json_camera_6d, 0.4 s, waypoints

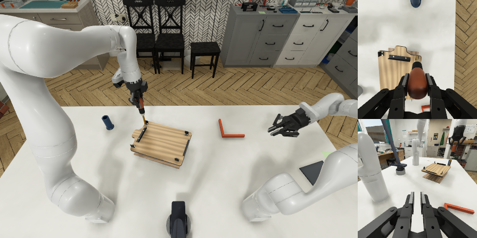R 442 54 748, -92 40 -2, -33 -73 59, 13. L -193 -86 794, 2 63 78, 17 -77 62, 34. Camera 1581, 0 -63 -77
{"right": {"position": [0.442, 0.054, 0.748], "rotation": [-0.220, -0.553, -0.804, -0.332, -0.733, 0.594], "gripper": 0.013}, "left": {"position": [-0.193, -0.086, 0.794], "rotation": [-0.985, -0.124, 0.122, 0.173, -0.768, 0.616], "gripper": 0.034}}

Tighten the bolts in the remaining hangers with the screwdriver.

{"right": {"position": [0.441, 0.054, 0.748], "rotation": [-0.218, -0.553, -0.804, -0.332, -0.733, 0.594], "gripper": 0.013}, "left": {"position": [-0.192, -0.088, 0.792], "rotation": [-0.983, -0.133, 0.128, 0.184, -0.768, 0.613], "gripper": 0.000}}
